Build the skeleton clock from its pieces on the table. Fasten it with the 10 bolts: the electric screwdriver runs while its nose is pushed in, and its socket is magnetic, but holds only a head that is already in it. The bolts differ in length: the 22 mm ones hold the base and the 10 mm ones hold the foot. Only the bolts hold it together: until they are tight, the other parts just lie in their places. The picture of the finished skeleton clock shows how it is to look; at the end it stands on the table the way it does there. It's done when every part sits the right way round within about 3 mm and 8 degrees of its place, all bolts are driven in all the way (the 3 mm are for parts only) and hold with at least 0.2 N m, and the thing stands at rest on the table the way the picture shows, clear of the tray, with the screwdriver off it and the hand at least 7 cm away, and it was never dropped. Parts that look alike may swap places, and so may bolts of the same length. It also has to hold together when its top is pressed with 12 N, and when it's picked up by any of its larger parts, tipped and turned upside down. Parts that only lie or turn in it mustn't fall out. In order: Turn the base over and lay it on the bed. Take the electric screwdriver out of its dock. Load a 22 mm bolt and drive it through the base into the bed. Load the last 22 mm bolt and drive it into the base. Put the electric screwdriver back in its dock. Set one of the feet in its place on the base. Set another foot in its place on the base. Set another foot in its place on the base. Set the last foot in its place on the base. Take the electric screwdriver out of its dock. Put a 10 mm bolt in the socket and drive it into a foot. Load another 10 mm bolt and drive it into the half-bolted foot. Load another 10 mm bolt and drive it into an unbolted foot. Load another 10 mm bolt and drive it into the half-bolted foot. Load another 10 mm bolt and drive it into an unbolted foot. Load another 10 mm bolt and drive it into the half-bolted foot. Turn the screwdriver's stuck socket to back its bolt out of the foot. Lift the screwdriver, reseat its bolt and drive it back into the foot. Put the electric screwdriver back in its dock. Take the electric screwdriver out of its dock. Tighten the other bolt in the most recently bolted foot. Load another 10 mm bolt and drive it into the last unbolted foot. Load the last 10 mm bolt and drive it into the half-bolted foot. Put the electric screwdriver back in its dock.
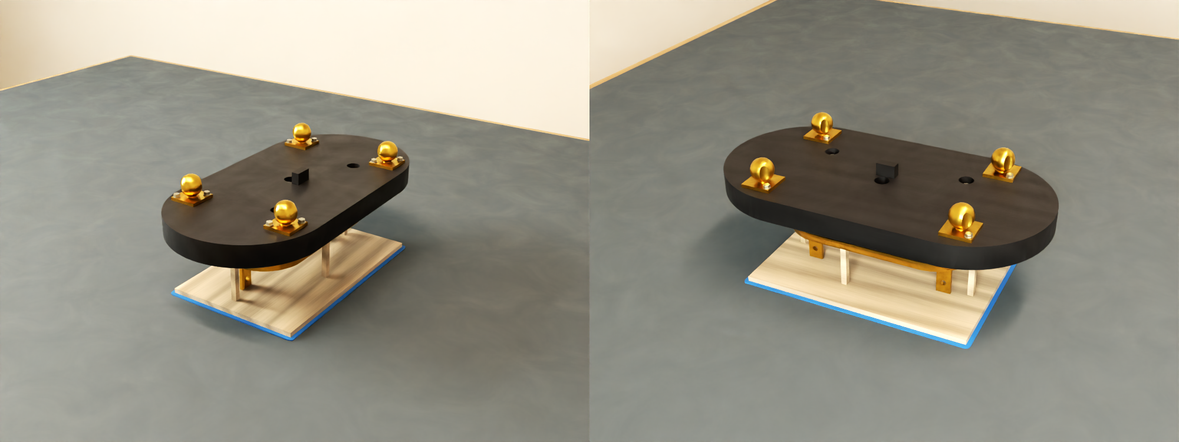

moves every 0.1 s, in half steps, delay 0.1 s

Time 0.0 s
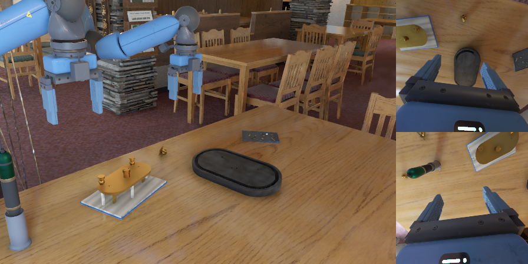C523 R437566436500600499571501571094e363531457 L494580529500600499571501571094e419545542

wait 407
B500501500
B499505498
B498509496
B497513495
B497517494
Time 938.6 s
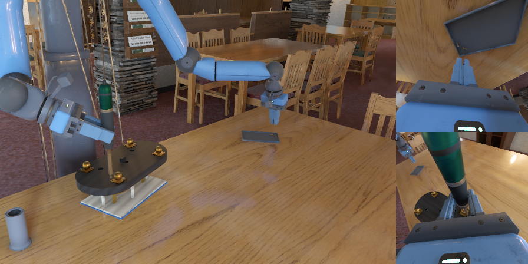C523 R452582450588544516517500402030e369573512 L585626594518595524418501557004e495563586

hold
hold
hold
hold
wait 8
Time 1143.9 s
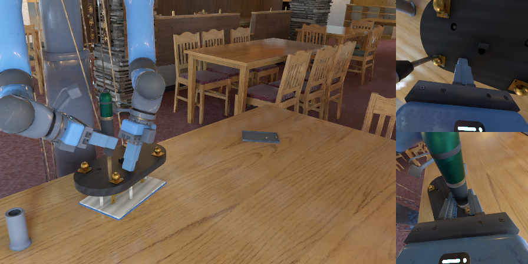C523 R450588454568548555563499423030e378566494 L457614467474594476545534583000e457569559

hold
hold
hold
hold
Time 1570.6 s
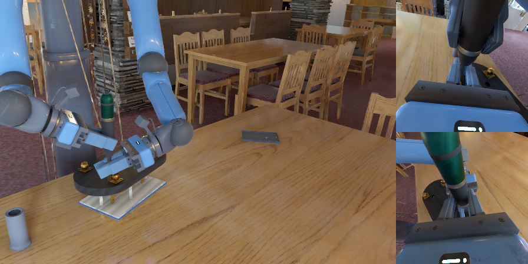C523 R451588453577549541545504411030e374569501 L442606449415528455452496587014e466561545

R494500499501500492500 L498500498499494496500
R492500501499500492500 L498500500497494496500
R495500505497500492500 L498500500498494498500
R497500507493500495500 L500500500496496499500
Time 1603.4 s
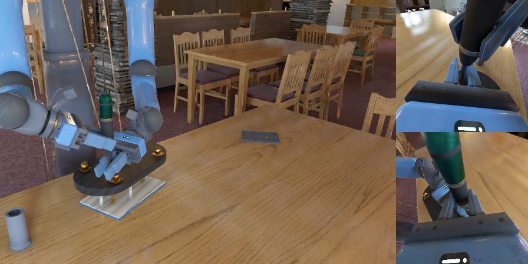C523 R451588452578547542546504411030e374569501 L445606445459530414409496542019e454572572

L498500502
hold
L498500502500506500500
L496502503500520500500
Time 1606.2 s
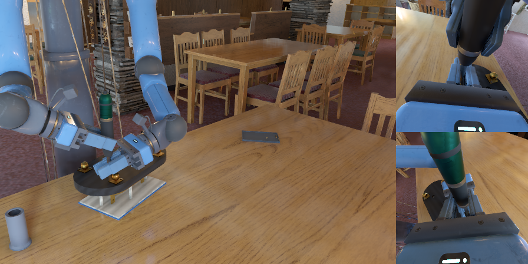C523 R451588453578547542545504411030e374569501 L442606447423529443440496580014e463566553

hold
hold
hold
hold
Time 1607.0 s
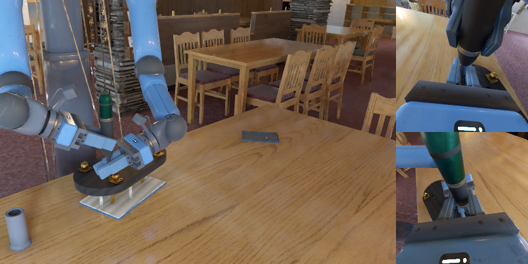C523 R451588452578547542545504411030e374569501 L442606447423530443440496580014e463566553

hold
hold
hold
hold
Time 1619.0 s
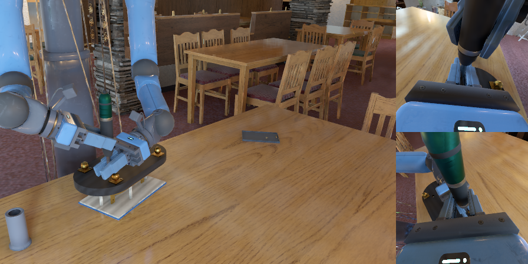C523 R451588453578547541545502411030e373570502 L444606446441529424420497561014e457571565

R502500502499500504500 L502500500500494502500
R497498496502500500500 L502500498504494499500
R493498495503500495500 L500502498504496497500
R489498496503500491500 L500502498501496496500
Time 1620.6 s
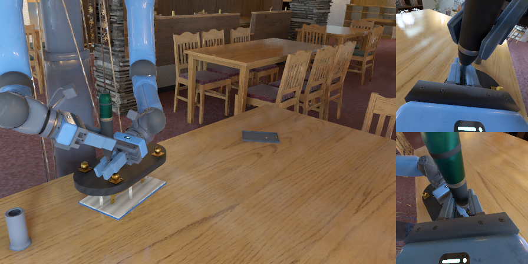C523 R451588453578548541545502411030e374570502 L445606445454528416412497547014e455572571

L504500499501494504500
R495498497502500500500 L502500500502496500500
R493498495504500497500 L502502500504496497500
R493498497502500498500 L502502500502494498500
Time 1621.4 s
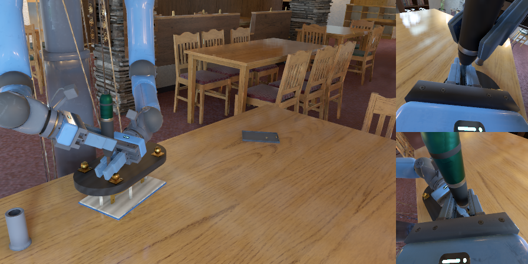C523 R451588452578548541545504411030e374570501 L445606445459530414409496542014e454572572

hold
hold
hold
hold
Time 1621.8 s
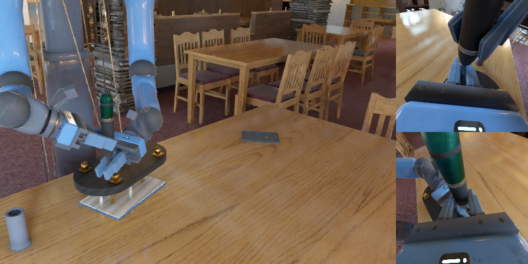C523 R451588452577548541545504411030e374569501 L445606445459529414409495542014e454572572

hold
L500502502500500500514
L500502502500500500505
R498498500
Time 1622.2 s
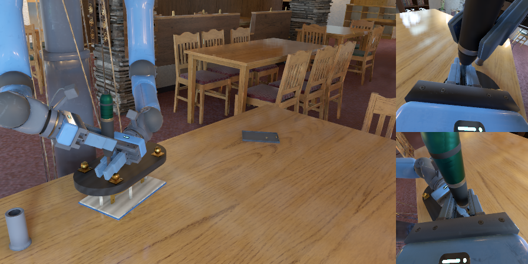C523 R451588452578548541545504411030e374569501 L445606445459529414409496542014e454572572

hold
hold
hold
R498498500498500500500 L498498500500504500500
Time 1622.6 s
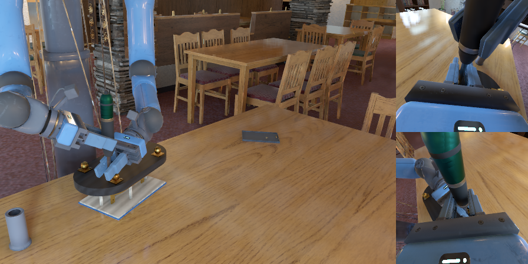C523 R451588452578548541545504411030e374569501 L445606445459530414409495542019e454573572

L494498503500518500500
L491500505498532500500
R498500500 L491500505498538500500
L493498507500538500500
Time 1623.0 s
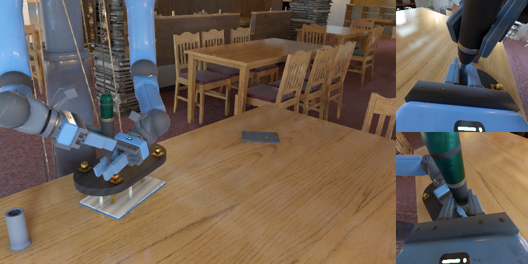C523 R451588453578548541545504411030e374570501 L444606446445529421417496556019e456572568

L493498507502538500500
L491500507500538500500
R498500502 L493498507500538500500
L493498507502540500500
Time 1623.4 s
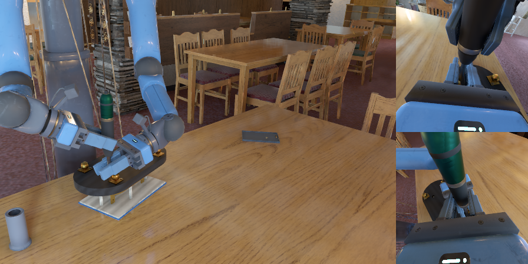C523 R451588453578548541545504411030e374570501 L442606447425528440437496577019e461567556

L493500507500540500500
L495500509500536500500
L497498507500520498500
hold
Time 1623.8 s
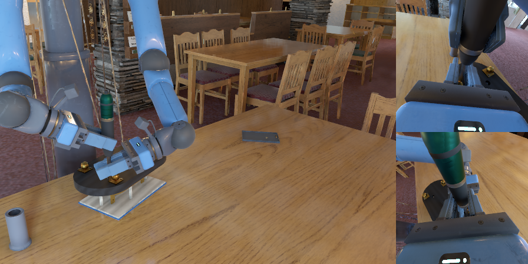C523 R451588453578548541545504411030e374570501 L441606449412528462460497591019e468558541

hold
L498498500502500500481
hold
L500498500500500500500
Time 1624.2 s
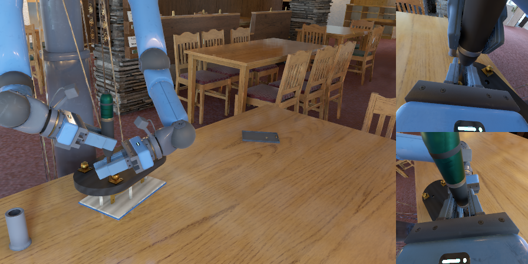C523 R451588453578548541545504411030e374570501 L441606449412529463460496592019e468557539

hold
hold
hold
hold
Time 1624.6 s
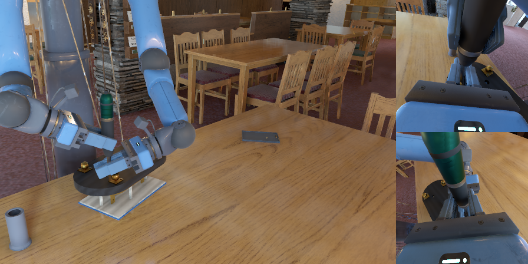C523 R451588453578548541545504411030e374570501 L441606449412529463460496592014e468557540

hold
hold
hold
hold
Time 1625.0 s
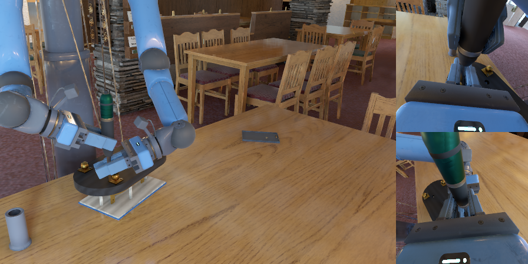C523 R451588453578548541545504411030e374570501 L441606449412529463460496592014e468557540

hold
hold
hold
hold
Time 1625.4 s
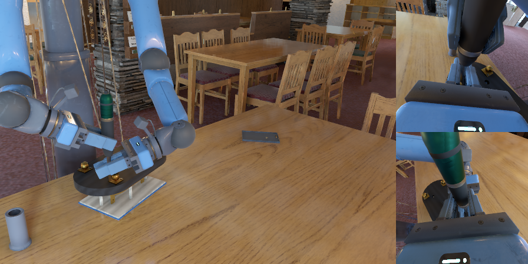C523 R451588453578548541545504411030e374570502 L441606449412529463460496592014e468557540

hold
hold
R496500501500498500500 L500498500500498500500
R494500501500498498500 L500498500500496498500
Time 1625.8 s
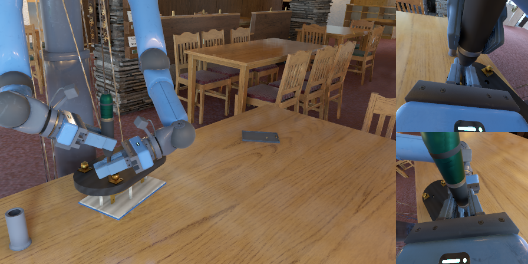C523 R451588453578548541545504411030e374570501 L441606449412529463460496592014e468557540

R494500503498500498500 L502498498498494498500
R497500507494500499500 L502498500496494501500
R501502508492500503500 L504498499496494503500
R505500505495500507500 L504498499499494504500
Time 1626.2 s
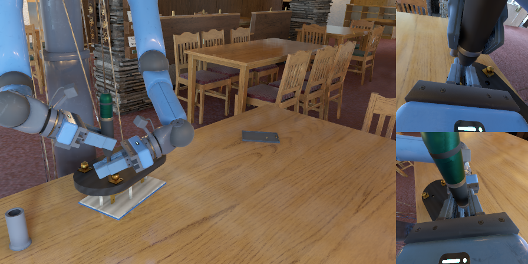C523 R451588453578548540545502411030e374570502 L441606449413529459457498590014e467559542

R500500500501500504500 L502498498500494502500
R495498497504498497500 L502500498504494497500
R491498497503498495500 L500500498503494495500
R491500497503500493500 L500498498502494498500
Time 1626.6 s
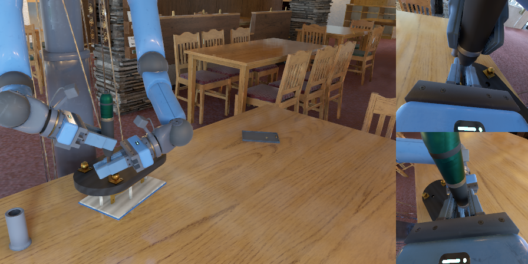C523 R451588453578547541545503411030e374570502 L441606449415530456453497588014e466561544

R496500503497500496500 L500498498498496500500
R501500506494500501500 L502498500494496503500
R505502507493500505500 L502498500497494505500
R507502505495500507500 L502498500499494504500
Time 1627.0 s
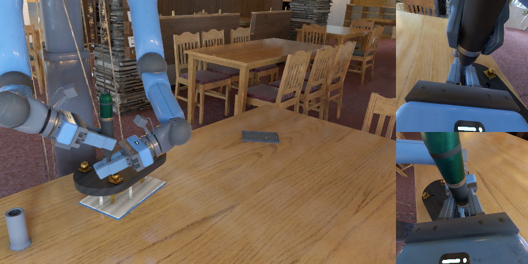C523 R451588453578548540545502411030e374570502 L441606448417528453450498587014e466562547

R502500500498498502500 L502498498500494500500
R497500496504498497500 L499500496504494497500
R493498495503500495500 L499500496503494495500
R493498497501500494500 L500500498501496496500
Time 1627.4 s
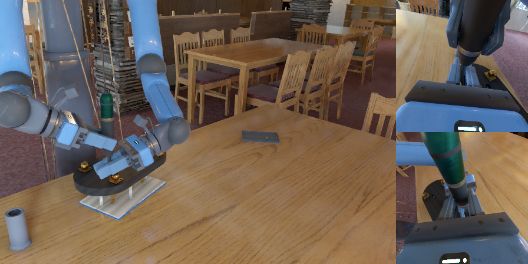C523 R451588453578548542545504411030e374570501 L442606448419529449446496584014e465563549

R496498501497500496500 L500498500498496498500
R499498506494500501500 L502498500494494503500
R503500508493500505500 L502496500495494505500
R503500506495500505500 L502498500497494505500
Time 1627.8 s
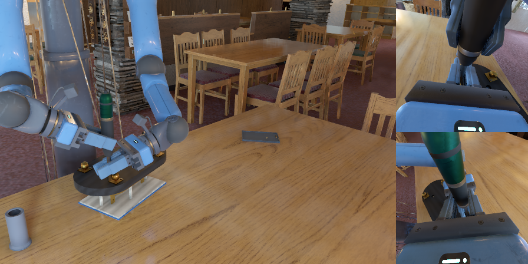C523 R451588453578548541545502411030e374570502 L442606448421528446443497582014e464565551

R500500500498500502500 L502498498500496502500
R497500494504500497500 L500498498504494497500
R495500493505500495500 L500500498503494495500
R493498495501500494500 L498500500501496496500
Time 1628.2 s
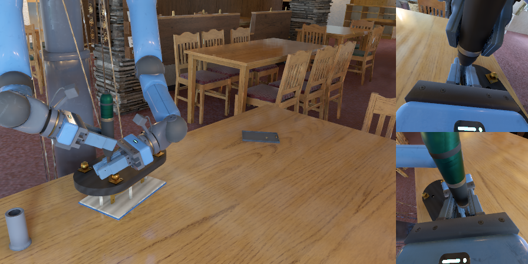C523 R451588453578547541545504411030e374570502 L442606447423530443440496580014e463566553

R498498500497500496500 L500498500498496498500
R503500506492500501500 L500498502494494503500
R505500507493500505500 L502498502495494505500
R507500505495500505500 L502498500496494503500
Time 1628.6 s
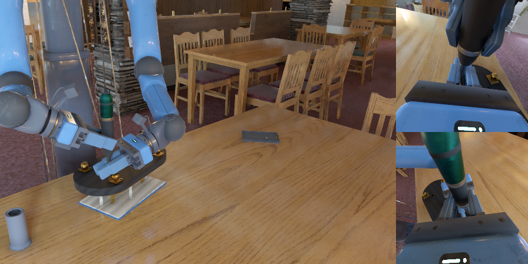C523 R451588453577549541545502411030e374570502 L442606447425528440437497577014e462567555

R502500502498500502500 L502500498500494500500
R497500496504500497500 L500500498504496497500
R493498495505500493500 L500502498503496495500
R491500497503500493500 L500502498501494496500
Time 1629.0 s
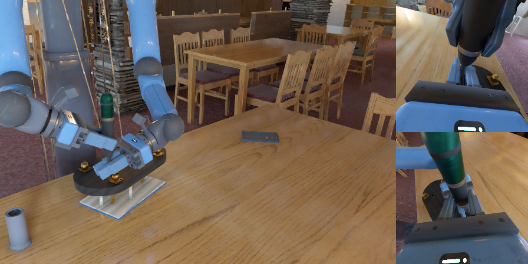C523 R451588453578548541545504411030e374570501 L442606447427529438434496575014e461567556

R494500501497500496500 L500500498498494498500
R501500506494500501500 L502498500494494503500
R505500505493500505500 L504498499495494505500
R505498503495500505500 L504500499499494504500
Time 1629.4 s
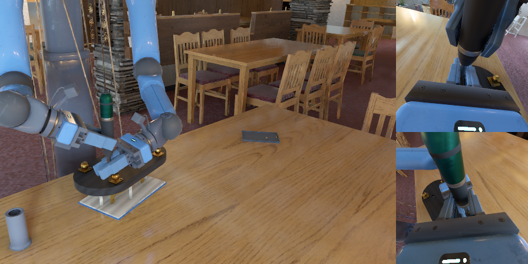C523 R451588453578549540545502411030e374570502 L443606447430528434431497572014e461568558

R500498500500500502500 L502500498500494500500
R497498496504498497500 L501502496504494497500
R493498495503498495500 L499502496503494495500
R491498497503500493500 L500500498499494496500
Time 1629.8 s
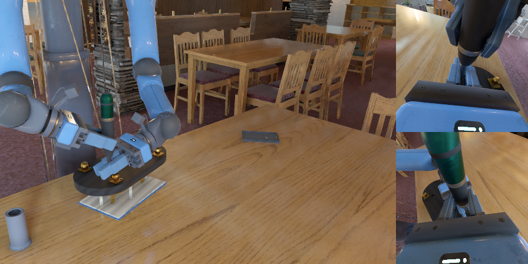C523 R451588453577548541545504411030e374570501 L443606446433529432428496569014e460569560

R496498501497500496500 L502500498498494498500
R501498504494500501500 L502498500496496503500
R503498506493500505500 L502498500496496503500
R505498505495500505500 L502498500497494505500
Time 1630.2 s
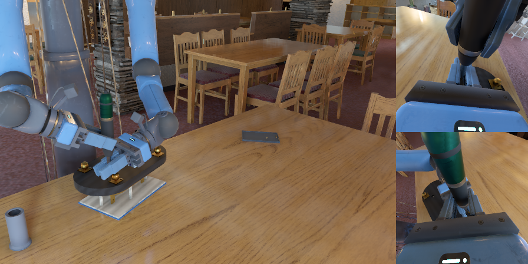C523 R451588453578548541545502411030e374570502 L443606446435528429426497567014e459569562

R500498500498500502500 L502498500500494502500
R495496495504500497500 L500500498504494497500
R491496493505500493500 L500500498503494495500
R491496497503500493500 L500500500501494496500
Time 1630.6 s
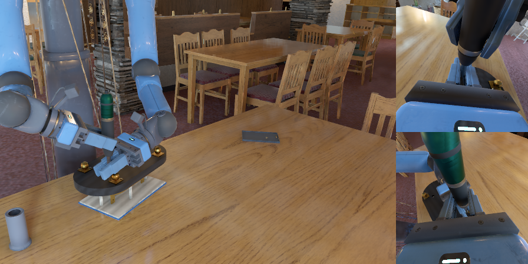C523 R451588453578547541545504411030e374570502 L443606446438529427423496564014e458570563

R494498501497500496500 L500498502498494498500
R499498504492500501500 L500498502494496501500
R503500506493500505500 L500498502495496505500
R503500506495500507500 L502498502499494504500
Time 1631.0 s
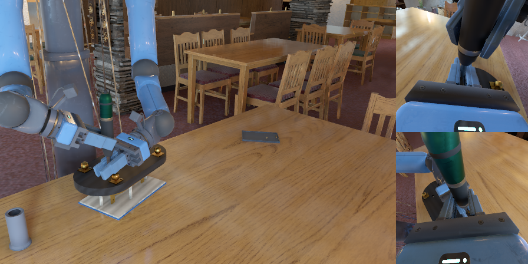C523 R451588453578548540545502411030e374570502 L443606446441528424420497561014e457571565

R500500500498500502500 L502500500502494502500
R495500497504498497500 L500500500504496497500
R491498495503498495500 L500502500503494495500
R491498497503500493500 L500502500501494496500
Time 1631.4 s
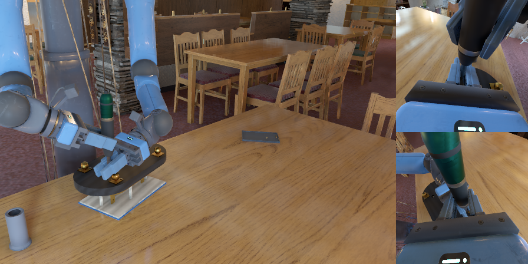C523 R451588453578547542546503411030e374570502 L444606446444530422418496557014e457571566

R494498501497500496500 L500500502498496498500
R499500504494500501500 L500498502494496503500
R503500506493500505500 L502498502497494505500
R505500503495500507500 L504498501499494504500
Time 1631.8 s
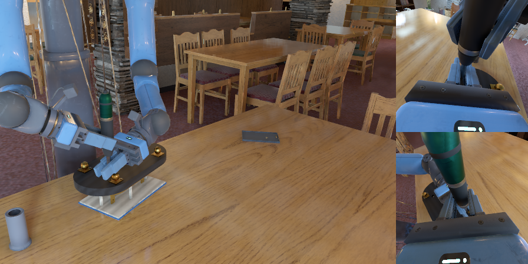C523 R451588453578548541545502411030e374570502 L444606446447528420416497554014e456571568

R502500498499500504500 L502500502500494502500
R497500494504500497500 L500500500504496497500
R493498495503500493500 L500502500503496495500
R493498497501500494500 L500500502499494496500
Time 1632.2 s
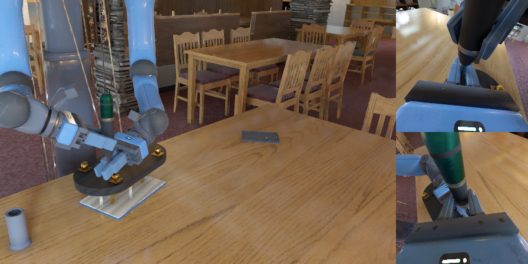C523 R451588453578547542545504411030e374570501 L444606445451530418414496551014e456572569

R496500501497500496500 L500500502498494498500
R499500504494500501500 L500498502496496503500
R503500506493500505500 L502498502497496505500
R505502503495500507500 L502500502499494504500
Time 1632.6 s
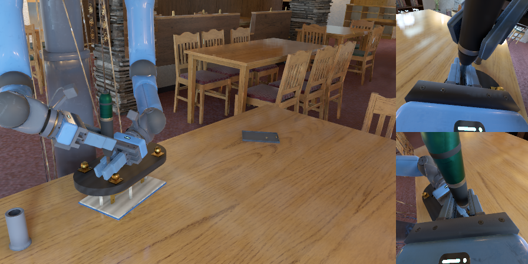C523 R451588453578548541546502411030e374570502 L445606445454528416412497547014e455572570

R500500500498500502500 L502500500500494502500
R497500496502500498500 L500500498504496497500
R495498495504500497500 L500500498504496497500
R495498497502500498500 L498500500502494498500
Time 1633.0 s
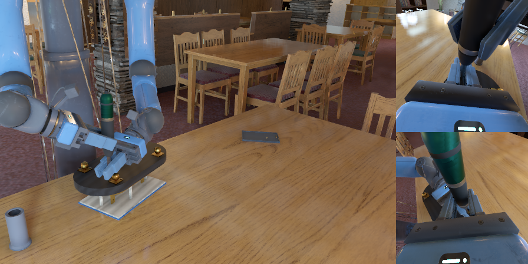C523 R451588453577548541545503411030e374570501 L445606445457529415410496544014e455572571

R498498500500500500500 L500500500500496500500
R500498502498500502500 L500498502498500502500
hold
hold
